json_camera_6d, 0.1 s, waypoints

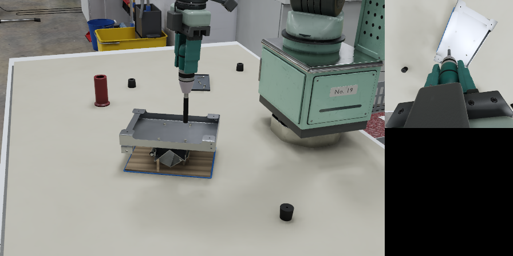R -14 -139 1008, -8 90 42, -47 -41 78, 35. Camera 591, 2 -89 -45
{"arm": {"position": [-0.014, -0.139, 1.008], "rotation": [-0.878, 0.136, -0.458, -0.471, -0.407, 0.783], "gripper": 0.035}}

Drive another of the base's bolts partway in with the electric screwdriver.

{"arm": {"position": [-0.014, -0.139, 1.008], "rotation": [-0.888, 0.130, -0.441, -0.453, -0.409, 0.792], "gripper": 0.000}}
